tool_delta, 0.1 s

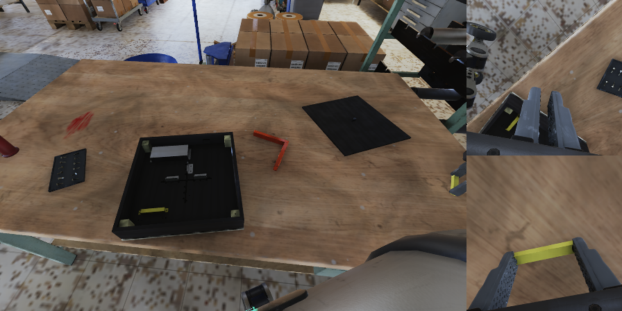R 621 462 293, 0 100 0, -61 0 -79, 63. L -431 267 151, -1 100 -1, -51 0 86, 10. Base. Head -20 50. Camera 1282, 0 77 64, 100 0 0

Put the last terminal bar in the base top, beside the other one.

R490509463500500492488 L500500500 B500500500
